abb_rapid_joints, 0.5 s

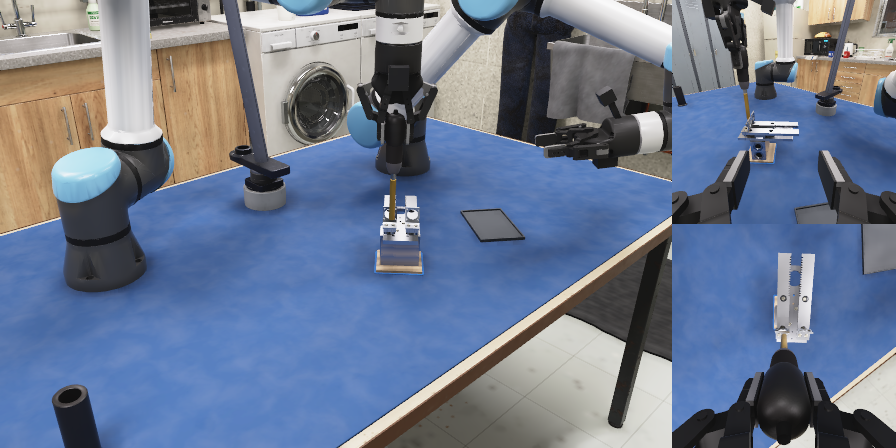R joints 31 6 93 98 88 -104, 436 -21 283, -4 3 -100, 71 71 -1, 35. L joints -13 41 69 29 58 5, 567 268 220, -70 -70 -14, -71 70 0, 60. Camera 1119 -760 592, -68 59 -44, 66 75 -1
T_ROB_R: MoveAbsJ [31.4,6.3,92.6,97.8,87.5,-103.6], vmax, fine, tool0;
T_ROB_R: g_MoveTo 34.8;
T_ROB_L: MoveAbsJ [-12.9,40.7,69.2,29.5,58.1,5.2], vmax, fine, tool0;
T_ROB_L: g_MoveTo 59.9;

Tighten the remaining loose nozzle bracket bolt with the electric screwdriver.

T_ROB_R: MoveAbsJ [31.5,5.0,93.6,97.5,88.0,-103.5], vmax, fine, tool0;
T_ROB_R: g_MoveTo 0.0;
